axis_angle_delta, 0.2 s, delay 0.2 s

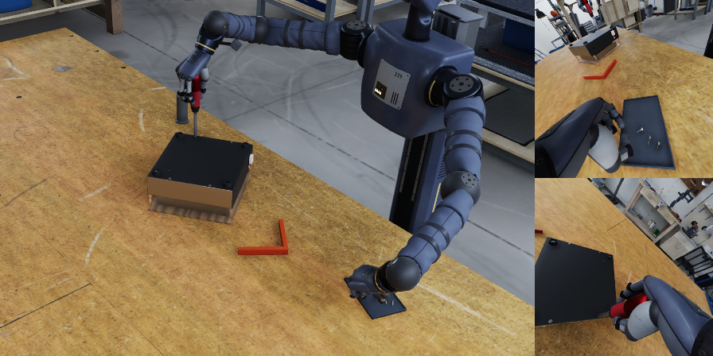R 607 -294 247, -7 -3 -100, 97 22 -8, 21, tips 16 29 124, 25 65 125, 6 66 124, -10 43 56, -22 42 51. L 530 447 29, -27 -6 -96, -18 98 0, 3, tips 18 -34 106, 18 -60 108, 6 -44 74, -10 -41 66, -22 -39 60. Base. Camera 1475 1273 1152, -49 -67 -55, -83 56 6

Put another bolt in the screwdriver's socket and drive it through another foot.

right position: -0.1 0.0 -0.6; rotation: -0.18 0.98 0.03 0.6; gripper: 0.6; thumb: 0.4 3.3 -1.4; index: -0.3 -1.8 -0.6; middle: -0.1 -1.6 -0.6; ring: 0.0 0.0 0.0; little: 0.0 0.0 0.0
left position: 0.0 0.0 0.0; rotation: 0.48 0.88 -0.03 0.1; gripper: 0.2; thumb: 0.0 0.0 0.0; index: 0.0 -0.1 0.0; middle: 0.0 0.0 0.0; ring: 0.0 0.0 -0.1; little: 0.0 0.0 0.0
base: 0.0 0.0 0.0
